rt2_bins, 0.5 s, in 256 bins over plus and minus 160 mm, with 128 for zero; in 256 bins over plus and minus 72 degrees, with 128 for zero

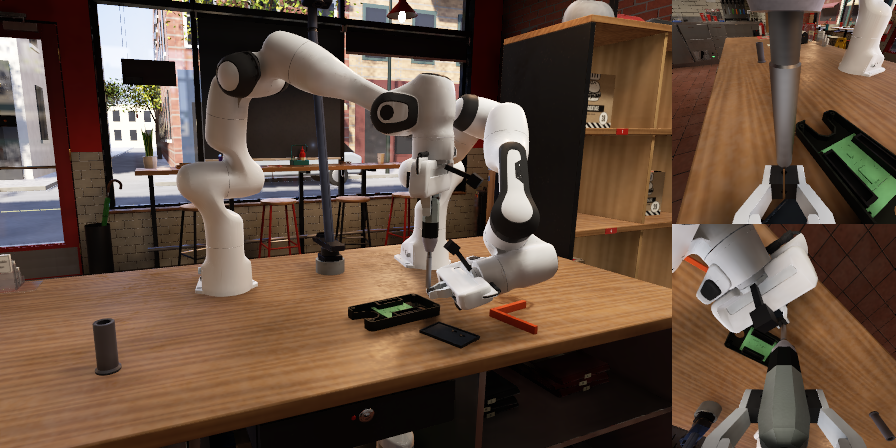R 568 20 298, 0 0 -100, 64 -77 0, 33. L 574 32 105, -33 -91 -27, -94 34 0, 2. Camera 1410 -542 451, -91 36 -18, 37 93 0

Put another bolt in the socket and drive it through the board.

0 128 128 127 129 128 175 255 128 128 128 128 128 128 255
